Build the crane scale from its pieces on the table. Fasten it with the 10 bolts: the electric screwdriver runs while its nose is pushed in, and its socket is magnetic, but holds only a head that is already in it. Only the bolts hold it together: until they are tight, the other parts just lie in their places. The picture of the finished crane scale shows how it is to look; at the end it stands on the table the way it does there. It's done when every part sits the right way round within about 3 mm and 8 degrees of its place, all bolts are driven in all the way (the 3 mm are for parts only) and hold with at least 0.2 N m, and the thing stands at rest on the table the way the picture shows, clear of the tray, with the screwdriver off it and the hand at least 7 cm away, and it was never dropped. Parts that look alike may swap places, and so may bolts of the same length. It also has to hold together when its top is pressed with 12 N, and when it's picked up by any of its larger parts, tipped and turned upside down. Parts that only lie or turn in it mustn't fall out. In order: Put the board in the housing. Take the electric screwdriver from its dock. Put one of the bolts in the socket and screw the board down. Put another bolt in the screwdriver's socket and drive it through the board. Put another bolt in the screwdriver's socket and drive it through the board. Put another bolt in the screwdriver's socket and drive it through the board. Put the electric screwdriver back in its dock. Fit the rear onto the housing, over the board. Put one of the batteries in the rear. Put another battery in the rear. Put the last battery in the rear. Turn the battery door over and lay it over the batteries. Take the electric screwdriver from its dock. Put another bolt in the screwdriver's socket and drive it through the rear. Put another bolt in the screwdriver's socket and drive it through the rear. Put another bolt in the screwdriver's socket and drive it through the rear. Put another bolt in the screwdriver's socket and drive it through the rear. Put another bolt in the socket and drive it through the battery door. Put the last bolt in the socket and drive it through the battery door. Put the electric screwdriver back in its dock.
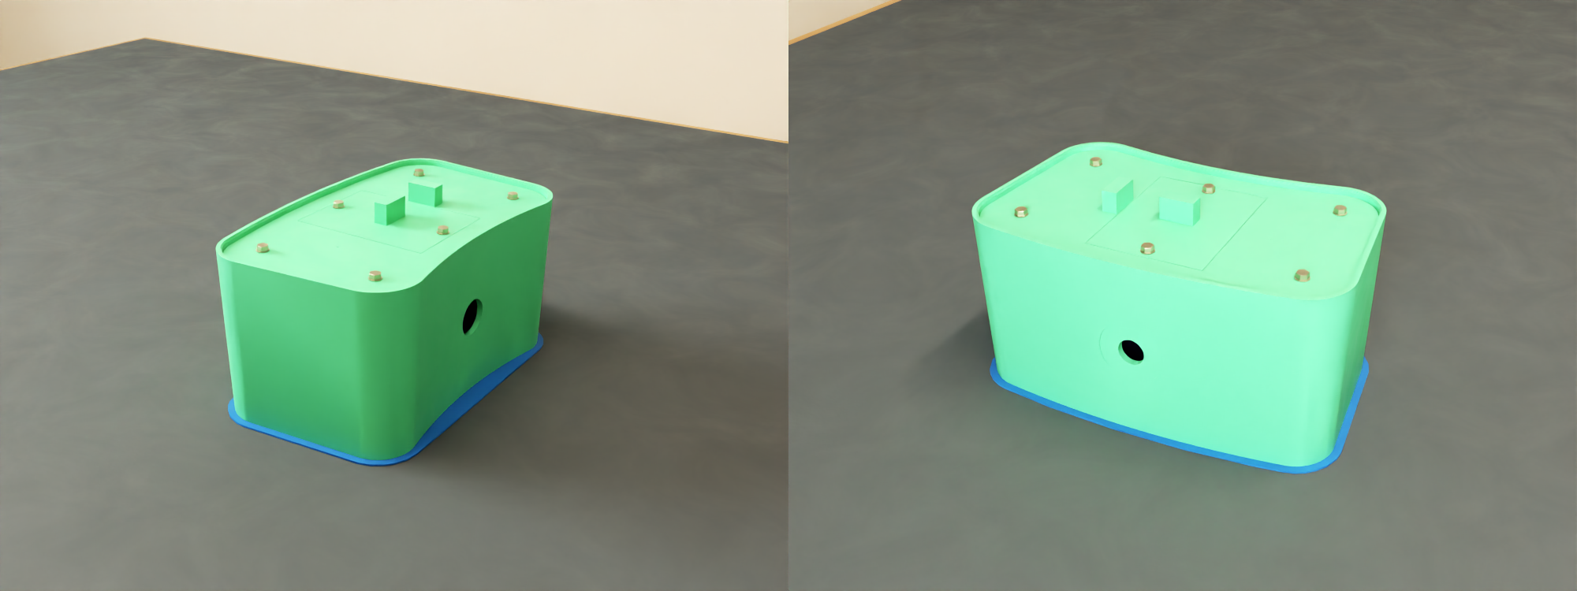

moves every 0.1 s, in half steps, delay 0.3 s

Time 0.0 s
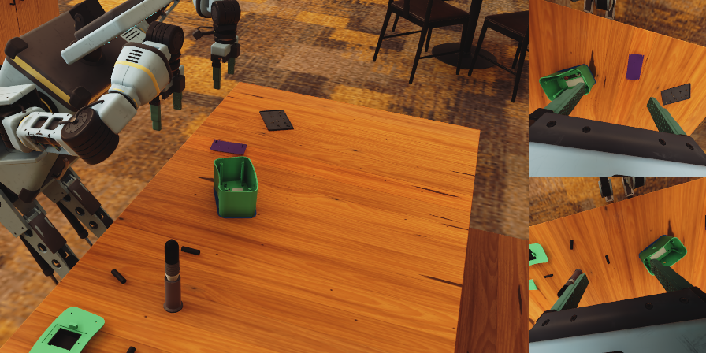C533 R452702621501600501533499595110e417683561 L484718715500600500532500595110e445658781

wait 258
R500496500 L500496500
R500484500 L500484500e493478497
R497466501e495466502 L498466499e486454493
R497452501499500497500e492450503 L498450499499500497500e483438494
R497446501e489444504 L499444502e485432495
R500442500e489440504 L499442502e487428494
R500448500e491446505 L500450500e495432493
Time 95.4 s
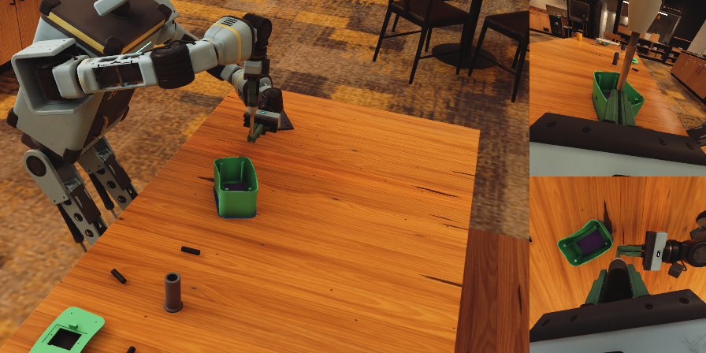C533 R506718687501600501510499600034e455669629 L507753687469515406405500532003e476741799

L500492500495500502500
L498494499490500502500
L499494497488500503500
L499494497489500504500
L501496498489500504500
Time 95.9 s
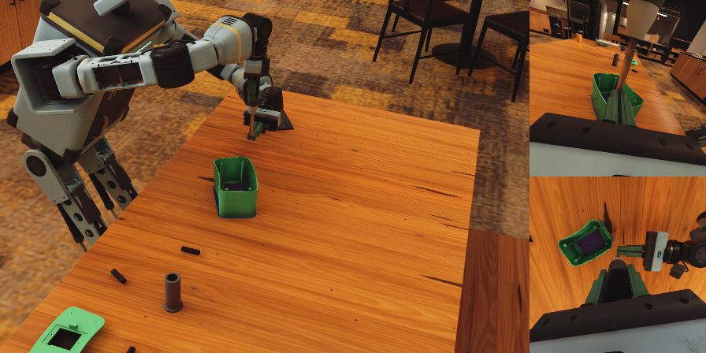C533 R506718687501600501510499600034e455669629 L506752687469513406405500532003e475742799

L500502500
L498508499
L498506499
hold
hold
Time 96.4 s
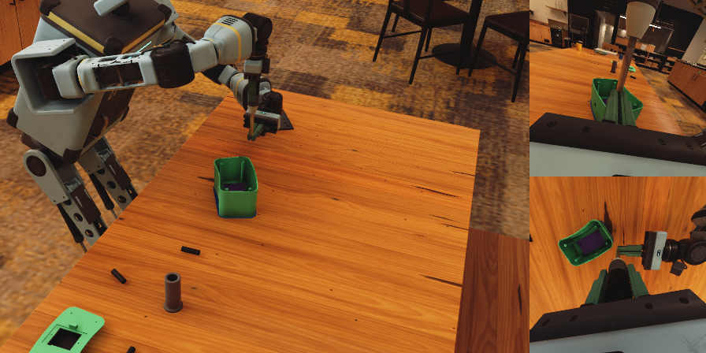C533 R506718687501600500510500600034e455669629 L506752687468505405405500532003e473745797

hold
hold
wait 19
L500500500500500500514
L500500500500500500507
hold
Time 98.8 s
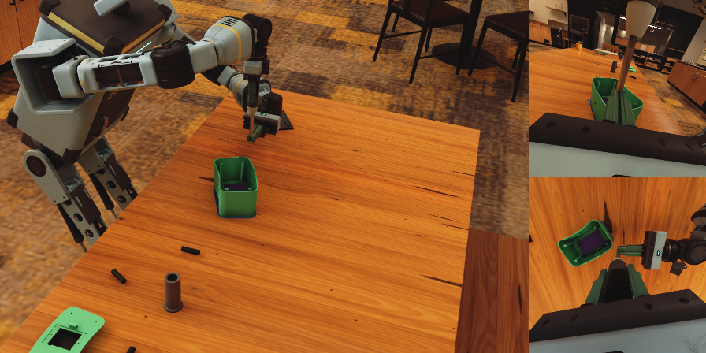C533 R506718687500600500510500600034e455669629 L506753687468505405405500532002e473745797

L500500500500500500497
L500500500500500500497
L500500500500500500497
L502500505e504494506
L508502524
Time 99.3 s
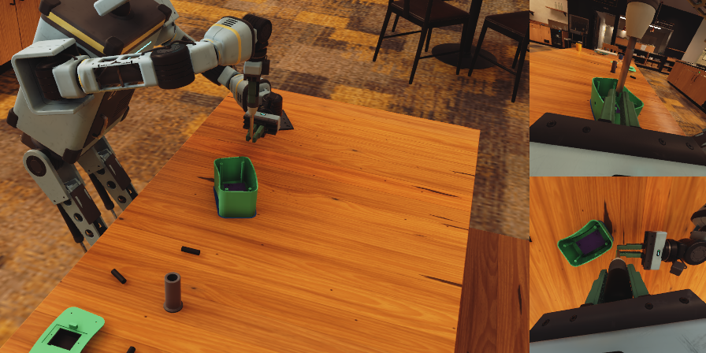C533 R506719687501600500510499600034e455669629 L506753687468505405405500532013e473745797

L514502545500506500500
L516506568503522499500
R498498495 L515506578509540495500
R500498500 L496498489500496500500
L490496451
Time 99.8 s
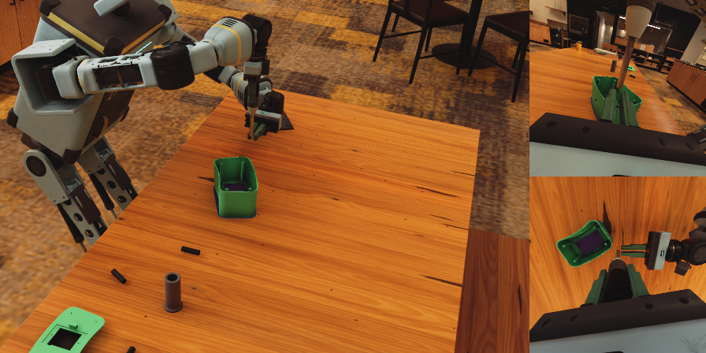C533 R506718687501600501510499600034e455669629 L508753693465505407406500535009e474742800

hold
hold
hold
hold
hold
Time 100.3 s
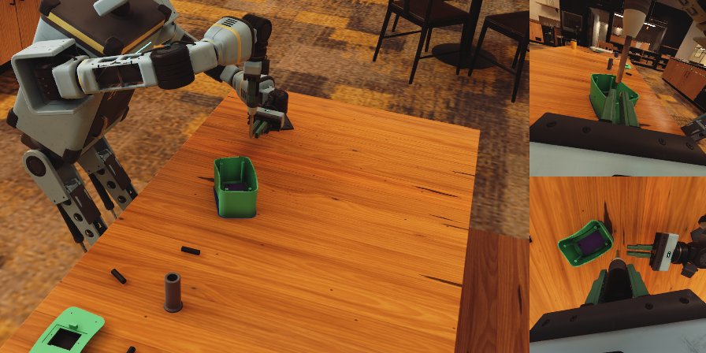C533 R506718687501600501510499600034e455669629 L508753694463506407407500537009e474743799

L501500516500508500500
R500500500 L508502544503520499500
R498500490 L511506561509538495500
R493498472 L504510566516558490500
R485498448 L499510566519570483500
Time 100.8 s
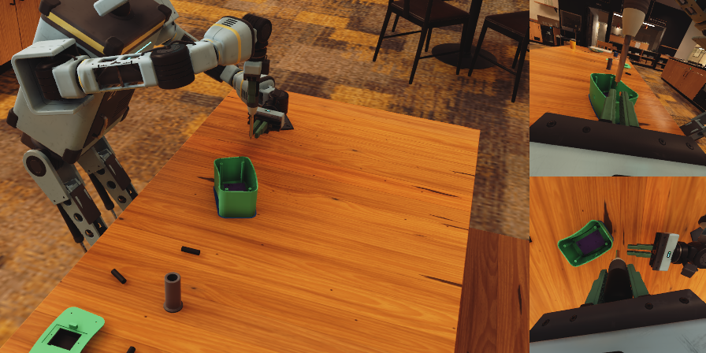C533 R506718687501600501510499600034e455670629 L509753697459506409409500541009e475742799

R478498430 L499512566519574478500
R478498434 L500510555516564481500
R483498452 L500506538511544487500e532456451
R488498465 L500504529505532489500e528452474
R491498469 L499504524505528489500e527444480
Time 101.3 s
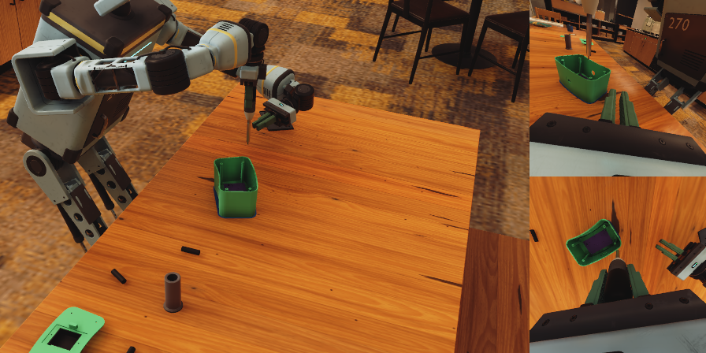C533 R503719675501600501510499600034e450670616 L510756715420525446444501583009e489730782

R491498469 L500504522505528489500e527438477
R490498466 L502504523503528488500e526434473
R488498465 L501506525503528490500e522436468
R487498463 L501506525503530488500e517442464
R487498463 L502506528502530487500e512450466
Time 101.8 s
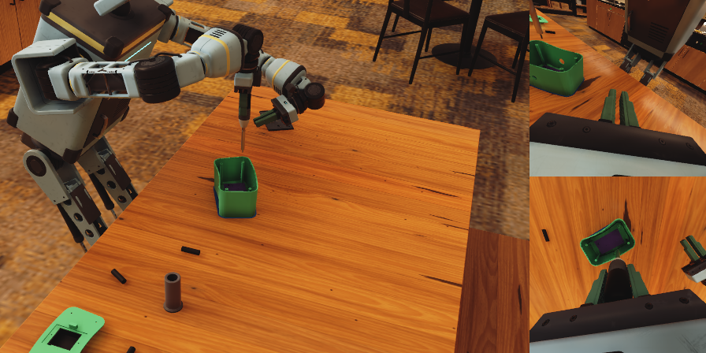C533 R500719666501600501510499600034e446670608 L510757722411536473471500596009e497714776

R487498463 L502506528502532487500e508458469
R486498455 L504508533501538485497
R481502438 L509512546500554478500e506464483
R479516432 L512512554495566473500
R484544455 L513510555493572472508
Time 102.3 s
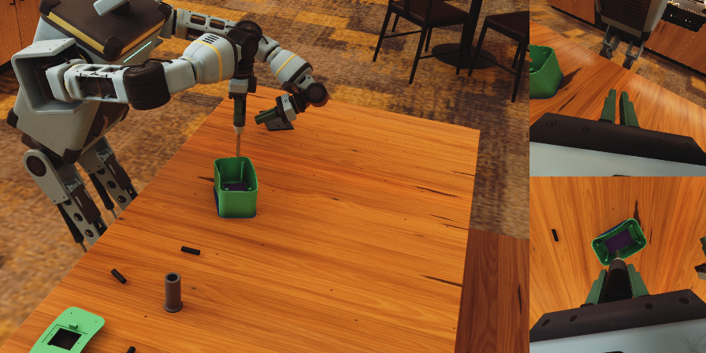C533 R496719655501600501510499600034e441671599 L511759729411547499500501600009e500702768

R493568483e493528483 L517512553488572474507e501450521
R498580499 L520514552484574477500
R500578500 L519512549482574478500
R498578499 L519510544478572481500
R498568499 L518510540477572484500e490458562
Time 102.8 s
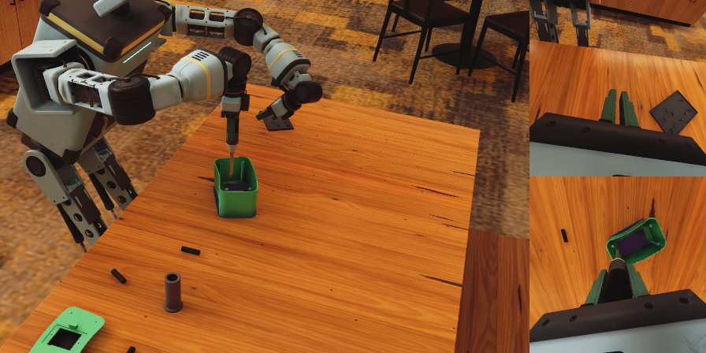C533 R493730644501600500510500600034e436678591 L514762743440567543559501581006e500689771

R499552502e502522501 L517512539475572488500
R500530500 L515510538472572493500e479492590
R502506501e501498503 L518506536471572495500
L510518540473572500500e464524607
R504490502 L515504534472572502500
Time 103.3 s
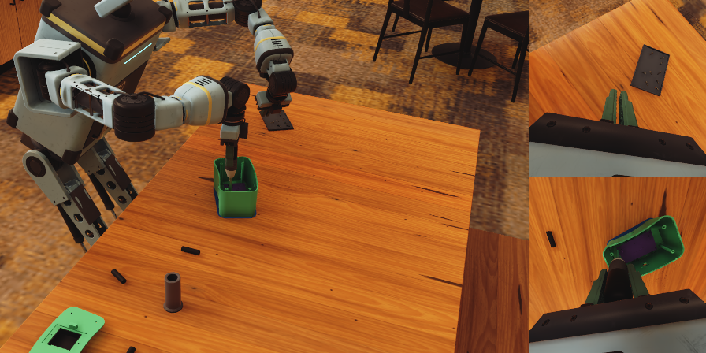C533 R493748644501600500510500600034e436685591 L519765755487584553597500524006e497680790

L508516539474572508500
L509508537475572510500
L506510538477574516500
L503510539479574516500
L502514541482572518500
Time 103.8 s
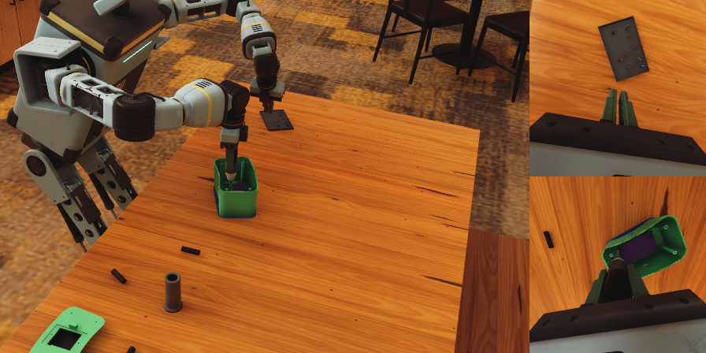C533 R493749644501600500510499600034e436686591 L523768765513595528590500457006e485684816

L503520544486572520500
L503528544490570520500
L501538538495568515500
L500544531497562510500
L502542519498540504500
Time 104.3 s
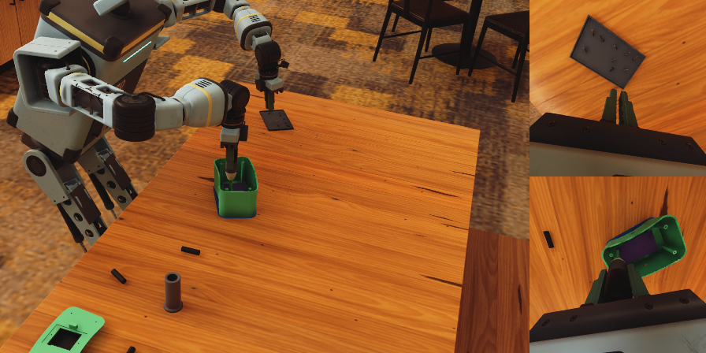C533 R493749644501600500510500600034e436686591 L524772776506600503543500410006e474688829

L501534507499518502500
L499520502500506500500
L500506500
hold
hold
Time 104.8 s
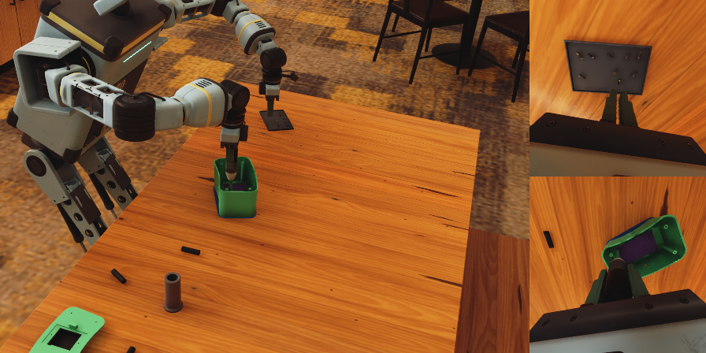C533 R493749644501600500510500600034e436686591 L524782782500600500506500400006e474692829

hold
hold
hold
hold
hold
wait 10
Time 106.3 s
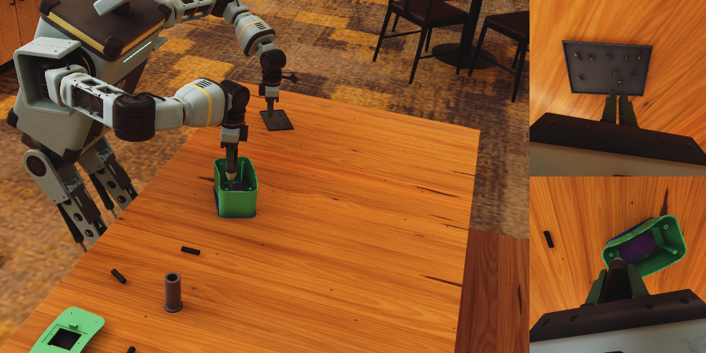C533 R493749644501600500510500600034e436686591 L524783782501600500506500400006e474692829

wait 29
R500500500
R499502502
R498506504
R499506502
R500504500 L500504500500498500500
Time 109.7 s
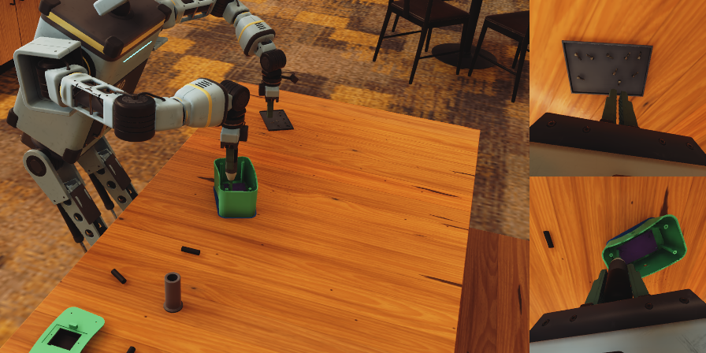C533 R493750644501600500510500600034e436686591 L524783782501600500506500400006e474692829

R500502500 L503514499500490500500
R500504500 L504524500500486500500
R500504500 L504526500500488500500
R500502500 L502524501500492500500
R498502499 L500520500500496500500
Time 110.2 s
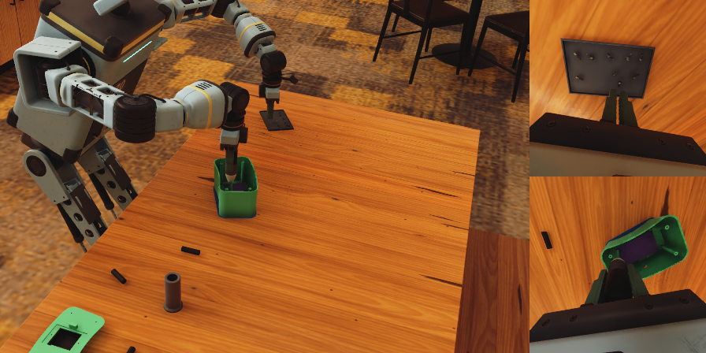C533 R493751644501600500510500600034e437687591 L524785782500600500512500401006e475692828

R497502501 L498514499500498500500
hold
L499502502
hold
hold
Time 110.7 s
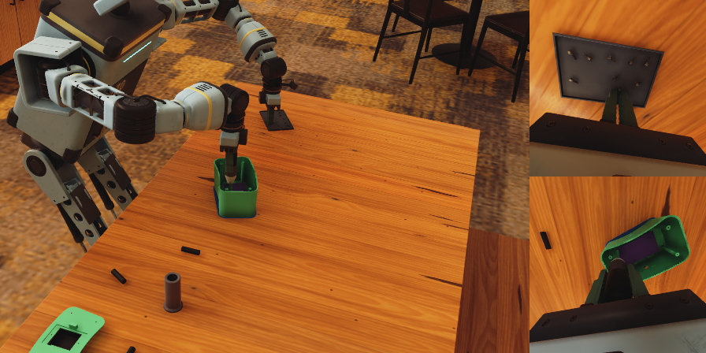C533 R492752644501600500510500600034e437687591 L525790782500600500516500401006e476694826

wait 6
R500500500 L499502502500500500494
R500504500
R500508500
R500510500
R500510500
hold
R500508500 L500494500500496500500
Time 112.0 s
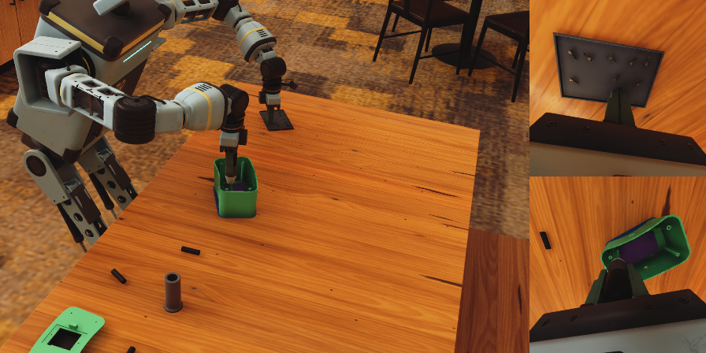C533 R492753644501600500510500600034e437688591 L524790782500600500516500401001e476694826

R500508500 L500480500500488500500
L503462499500474500500
R500508500 L501452498500454500500
L500448496503436499500
L501450494505428494500
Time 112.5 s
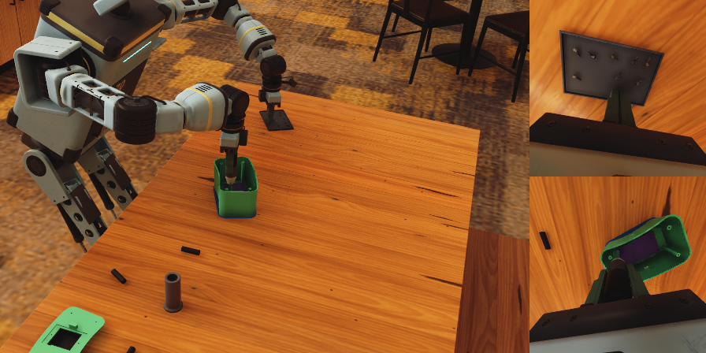C533 R492753644501600500510500600034e437688591 L524786782500600500526500403002e475693828

R500508500 L503452493510426489500e499482502
L501458489512426488500
R500508500 L501460485516426490500
R500508500 L500464482518426491500
L496470480519428493500
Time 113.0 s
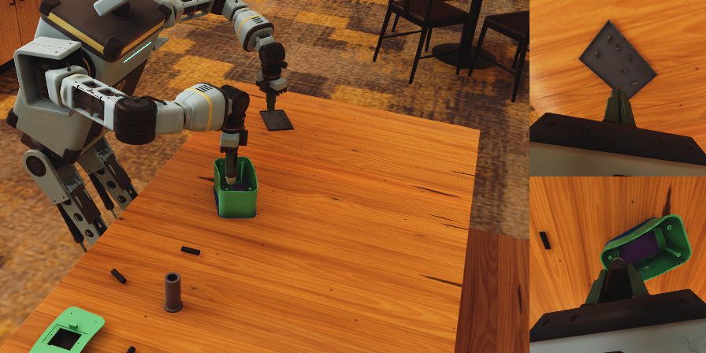C533 R492753644501600500510500600034e437689591 L524773780506600508579500439002e474689829

L496474476520428496500e541482451
L495478473523426498500
L492482471523426502500
R500512500 L488490470522428506500
L489488468521428508500e539496437
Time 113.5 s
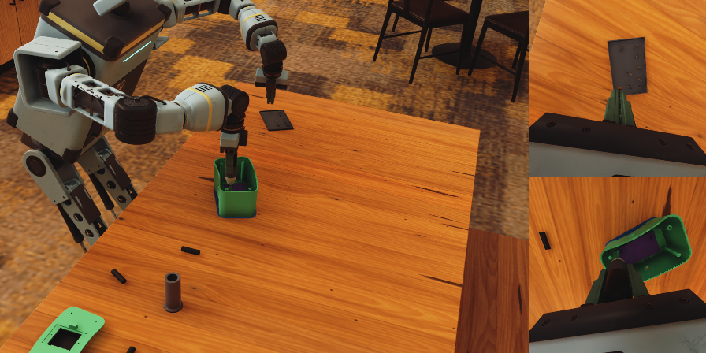C533 R493753644501600500510500600034e437687591 L524764774499596528600500504002e483685819

L490490466522428510500
L489490463520428514500
R500508500 L488492461517428515500
L486498460515428519500
R500510500 L487496458513428519500e515518460
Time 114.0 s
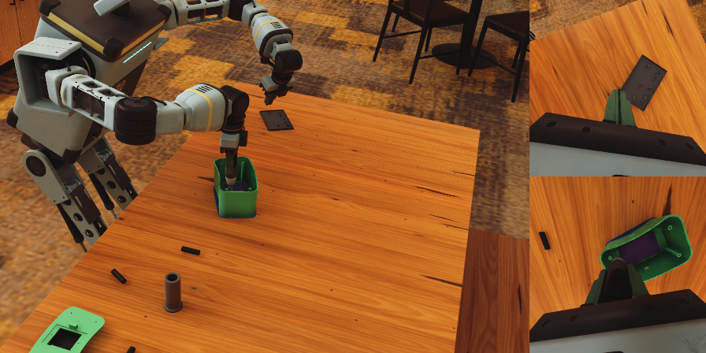C533 R492754644501600500510500600034e437688591 L520761765467587536575501566002e493686802

L488496456510430520500
L489496453507428523500
L489500453504428524500
L493498450499428524500e498524508
L495498446495428524500
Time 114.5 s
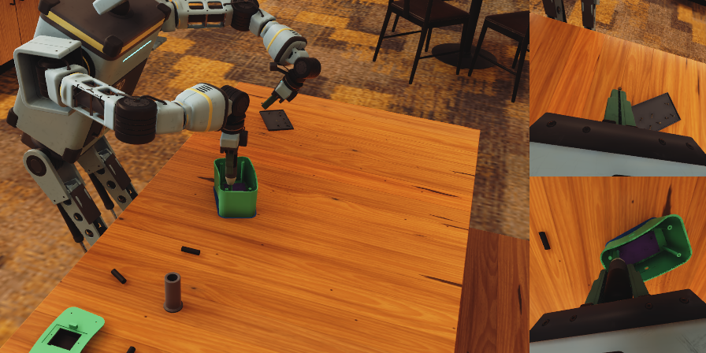C533 R493754644501600500510500600034e437688591 L517760754434574511516500599002e497692793

R500510500 L497496445493428523500
R500508500 L499494442490428522500
L500496440486428520500e468536562
L502496441484428519500e456552572
L505496443483430516500e449556573
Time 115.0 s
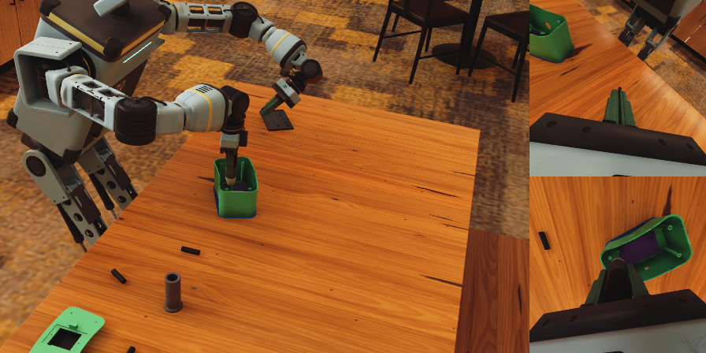C533 R493754644501600500510500600034e437689591 L515759739429557459451500587002e494699799

L507494444482434514500e446554567
L507492448482442509500e452544554
L506494461487458505500e462532537
L503498475491474500500
hold
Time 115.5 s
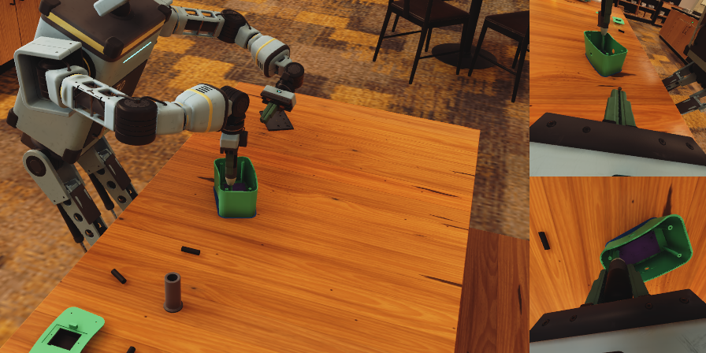C533 R493754644501600500510500600034e437689591 L517758724461539417409499542002e482712816

L499500497
hold
hold
hold
hold
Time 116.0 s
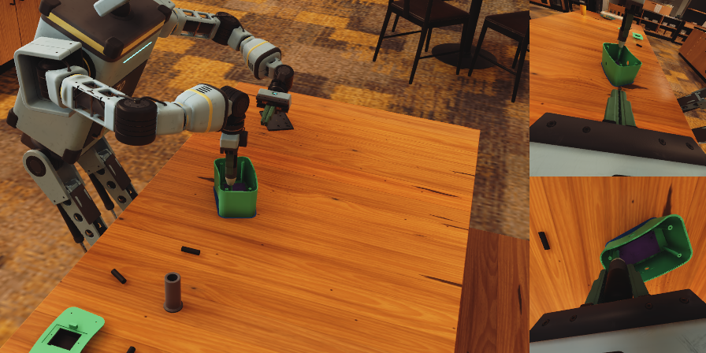C533 R493754644501600500509500600034e437689591 L517757720471535411405500531002e479715819

hold
hold
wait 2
R500496500
R500480500
R500456500e496474498
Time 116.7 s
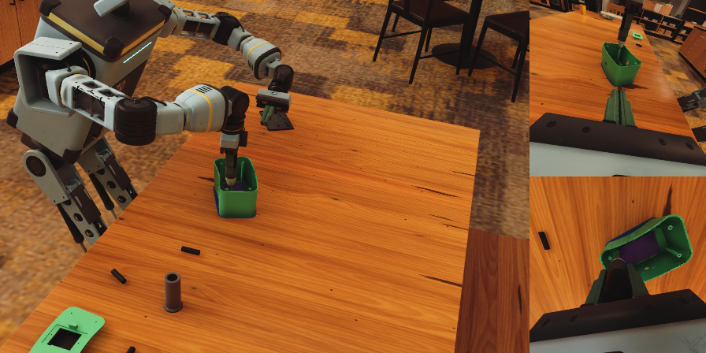C533 R493754644501600500510500600034e437689591 L517757720470535411405500532002e479715819

R500428500
R500414500
R500408500
R502400501
R500402504e498448513
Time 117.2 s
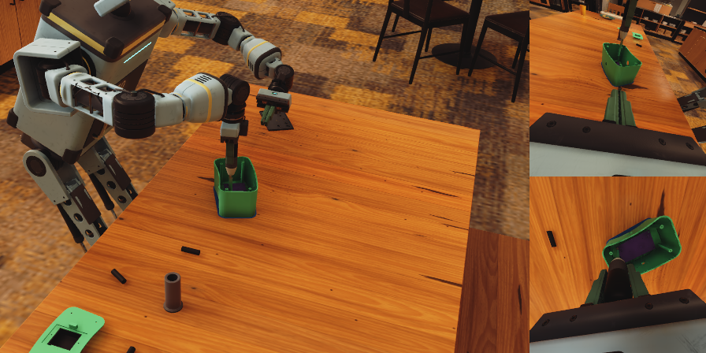C533 R492741644501600500510499600034e436682591 L517757720470535411405500532002e479715819

R508422530 L500500500e498504499
R518450560e533468547
R523484582 L494508488498500504500
R531486593 L494492471495500502500e501520489
R529504596 L480502448492500503500e499542479
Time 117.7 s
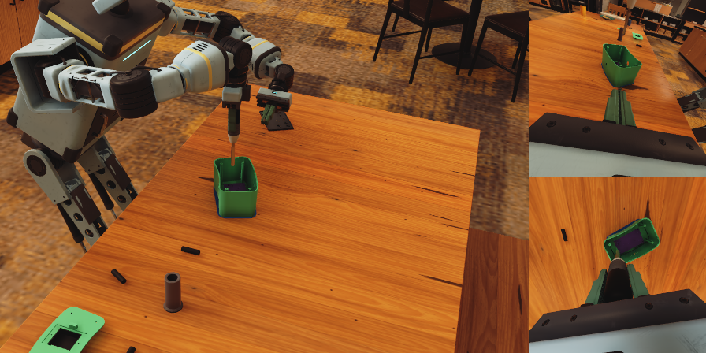C533 R494720650500600501510499600034e439671597 L516758720470536411405500532002e479716819

R529504596 L474502430488500503500
R527500591 L470500419485500504500e503548461
R526502584 L470500415484500506500
R522500566 L473500418484498506500e500550453
R514500545 L477500424487498505500
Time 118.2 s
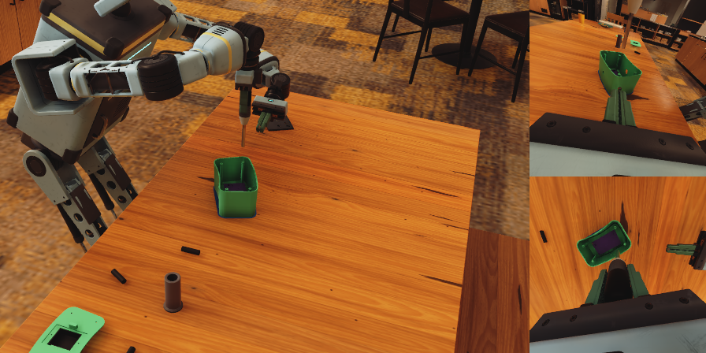C533 R502718676500600500510500600034e451670618 L512757705469526409405500532002e479725812

R507498523 L479500441489500504500e492544461
L484500459492500503500
R500498500 L492500480
hold
L500500500
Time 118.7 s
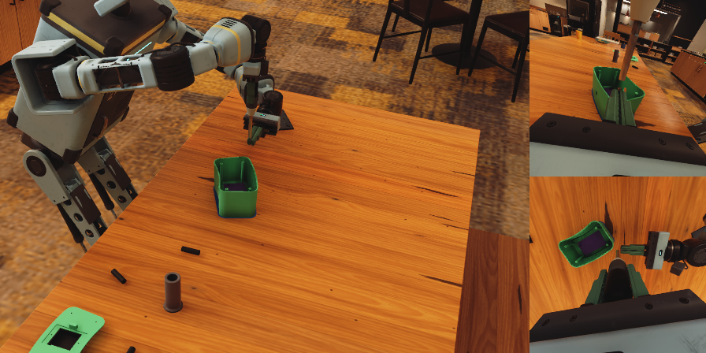C533 R505719687500600500510499600034e455670628 L506757687468514406405500532002e479737801

hold
hold
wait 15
L500498500500500500509
L500492500
L498484499
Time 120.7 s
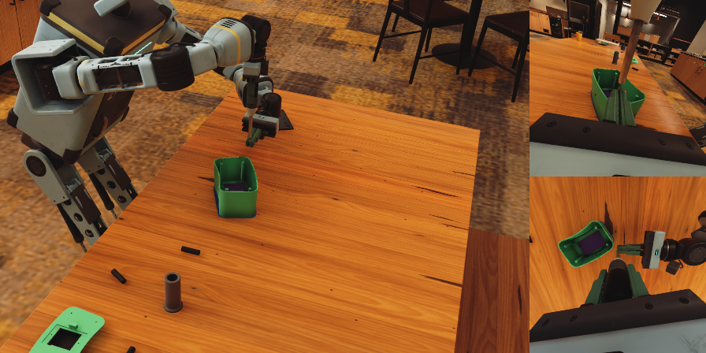C533 R505719687501600501510499600034e455670628 L506757686469514406405500532002e479737800

R500498500 L500484500
L500486500500500500509
L500490500
L500488500
L500490500
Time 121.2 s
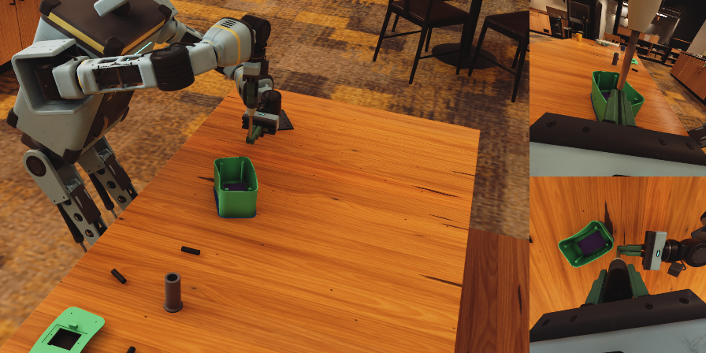C533 R505719687501600501510499600034e455670628 L506754686469514406405500531003e479735801

L500490500
L498490499497500501500
L499490497495500502500
L499492497490500502500
L499494497488500503500
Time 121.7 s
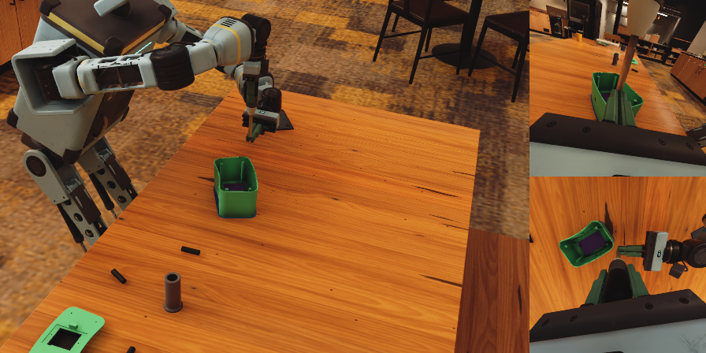C533 R505718687500600500510500600034e455670628 L506753686469514406405500531003e480735801

L500496500489500504500
L500496500489500504500e486522491
L498500499
L498506499e489518490
L500506500
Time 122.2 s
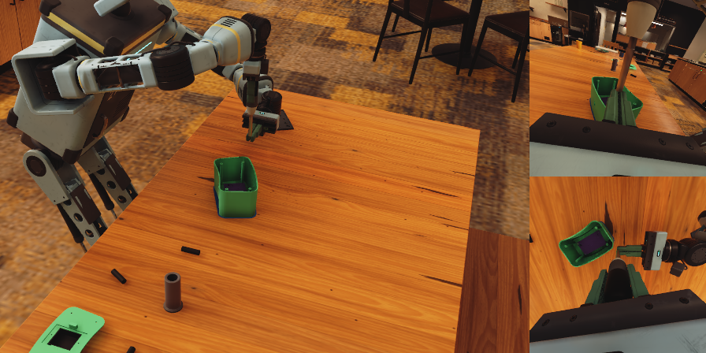C533 R505718687501600501510499600034e455670628 L506752686469506405405500531003e477739800

hold
hold
hold
hold
hold
hold
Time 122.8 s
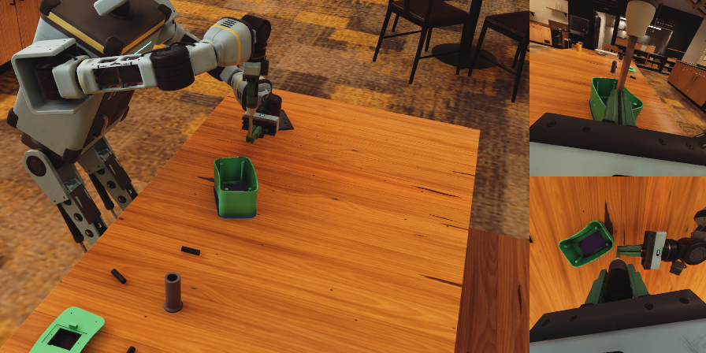C533 R505719687500600501510499600034e455670628 L505753686469504405405500531003e476741799

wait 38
L500500500500500500514
L500500500500500500507
hold
hold
hold
hold
L501500503
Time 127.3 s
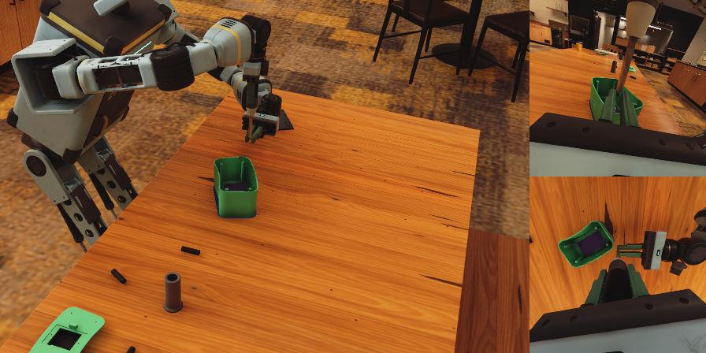C533 R505719687501600501510499600034e455670628 L505753686469504405405500531009e476741799

L506500520
L513502542500502500500
L520504565503508499500
R499498497 L523508582509518495500
R495498482 L523512591520530490500
R489500463 L520516596533542483500
R481504442 L519520598539548474500
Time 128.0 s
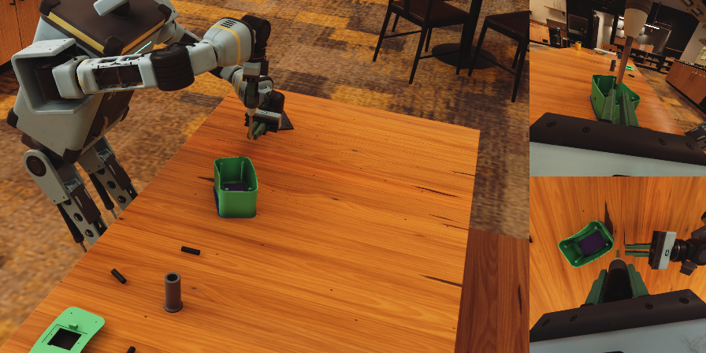C533 R505719687501600501510499600034e455670628 L509754697465506407406500535009e476738804

R478514436 L518524600541552471500
R485540457 L518524595539554465500e542442478
R495566482e499528479 L519522594536554462500
R497578496 L522522593532554457500e525454490
R498576499 L523522591528554456500
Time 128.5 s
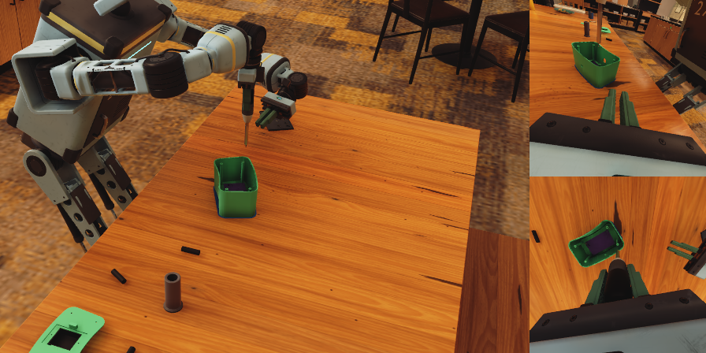C533 R501722674501600501510499600034e451673615 L514759723437542435428501570009e486723801

R500568500 L527514586522554450500
R496576498 L525526586519554451497
R500552500 L532518586513554451500
R502534501 L534518585506554450506
R500516500 L536518586502554450500
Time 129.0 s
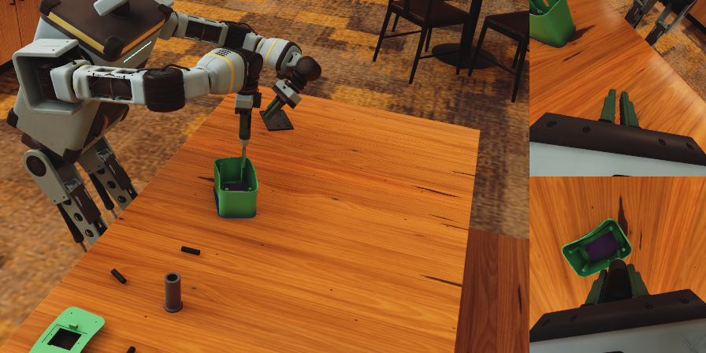C533 R501743673500600501510499600034e452682614 L520765747442579481471501596009e489714803

L536518586497552450500e458474573
L535520584493550454500
L532526577490546462500
L525542563491540473500
L518552546494532486500
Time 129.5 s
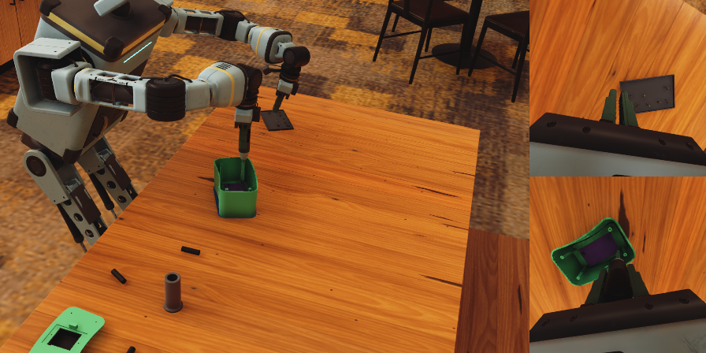C533 R501749673501600501510499600034e452684614 L530770771482598503521500598007e479708821

L508550524498518495500
R500498500 L505536509499506497500
L502518501
L500506500500500500500
hold
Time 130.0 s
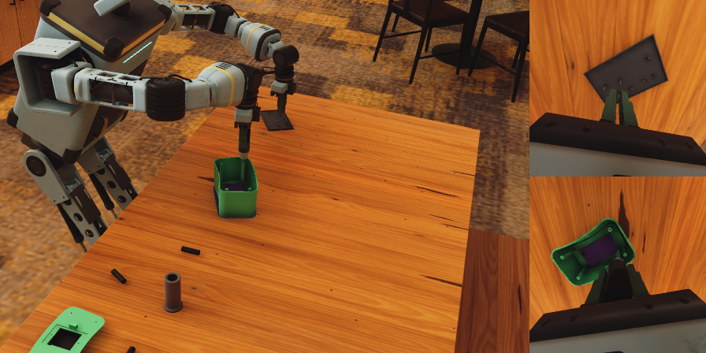C533 R501749673501600501510499600034e452684614 L535781784500600500548500588007e473709827

hold
hold
hold
hold
hold
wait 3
